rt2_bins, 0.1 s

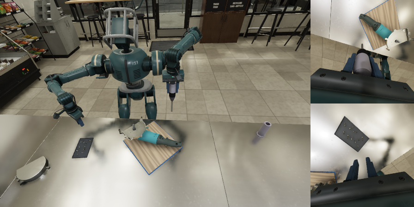R 442 -298 919, -1 0 -100, -61 -79 1, 23. L 401 289 1107, 0 0 -100, -4 -100 0, 38. Base. Camera 1075 204 1618, -75 -2 -67, 2 100 -6

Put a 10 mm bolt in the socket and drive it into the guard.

0 142 125 123 128 128 116 218 128 128 128 128 128 128 255 128 128 128
